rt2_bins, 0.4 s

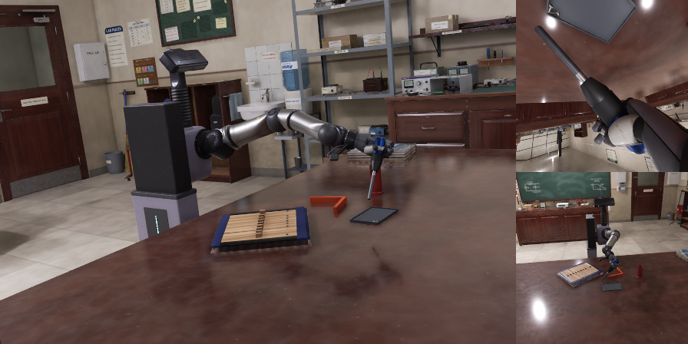R 19 -890 214, -23 -97 11, 75 -25 -61, 0, tips 12 50 97, 17 40 99, 4 30 99, -9 39 95. Base. Camera -1496 -1586 526, 76 61 -20, 60 -79 -11

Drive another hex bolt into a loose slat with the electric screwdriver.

0 159 138 108 143 172 164 255 128 128 128 128 128 128 128 128 128 128 128 128 128 128 128
